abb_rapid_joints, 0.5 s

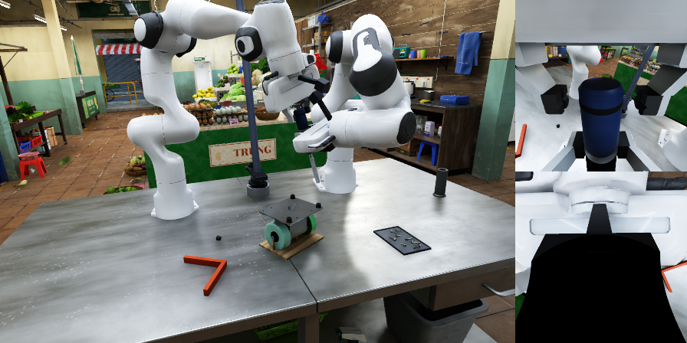R joints -2 -9 39 117 20 62 -2, 469 10 414, 0 26 -97, 50 -84 -22, 56. L joints 11 25 9 97 56 117 -119, 470 25 362, -86 -49 -13, -51 83 23, 31. Camera 1300 -319 541, -92 23 -31, 25 97 -5
T_ROB_R: MoveAbsJ [-2.3,-9.5,38.8,117.3,20.3,62.4,-1.5], vmax, fine, tool0;
T_ROB_R: g_MoveTo 56.3;
T_ROB_L: MoveAbsJ [11.3,25.5,8.6,97.0,55.8,117.4,-119.2], vmax, fine, tool0;
T_ROB_L: g_MoveTo 31.3;

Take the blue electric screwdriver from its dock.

T_ROB_R: MoveAbsJ [-2.1,-8.9,39.1,118.2,20.3,60.8,-1.6], vmax, fine, tool0;
T_ROB_L: MoveAbsJ [11.2,25.5,8.6,97.0,55.8,117.5,-119.1], vmax, fine, tool0;
T_ROB_L: g_MoveTo 0.2;
